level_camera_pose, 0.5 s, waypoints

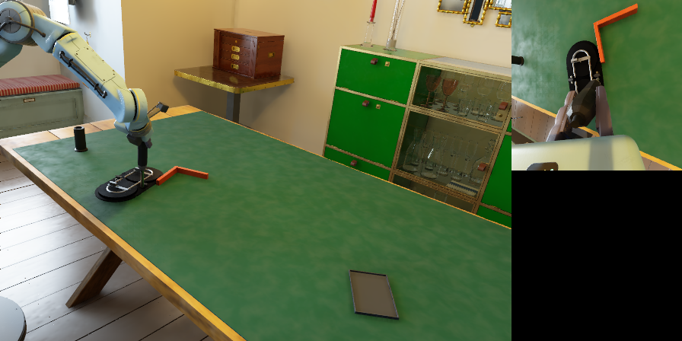R -288 454 1125, 6 77 63, 92 20 -33, 28. Base. Camera 640, 3 42 91, 100 -8 0
R428613531506577563592520467028 B500500500

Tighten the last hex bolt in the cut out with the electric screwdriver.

R428614531506577563592520467001
